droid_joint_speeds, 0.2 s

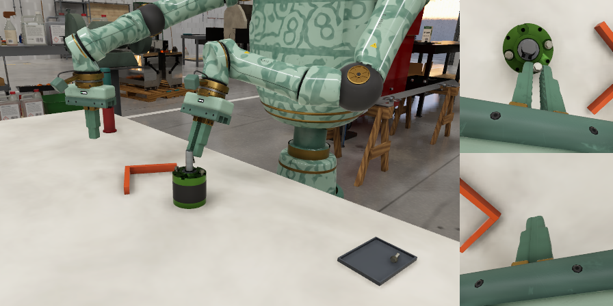R joints 66 35 -76 68 98 -94 29, 545 -274 102, 0 0 -100, 52 -86 0, 0. L joints 44 8 -69 96 57 -118 113, 443 1 107, 39 4 -92, 7 -100 -1, 11. Torso joints 380. Base. Camera 915 600 367, -66 -68 -33, -72 69 3

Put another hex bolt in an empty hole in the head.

[0.00, 0.00, 0.00, 0.00, 0.00, 0.00, 0.00, 1.00, -0.02, 0.01, -0.02, -0.05, -0.05, 0.10, -0.05, 1.00, 0.000, 0.000, 0.000, 0.00]
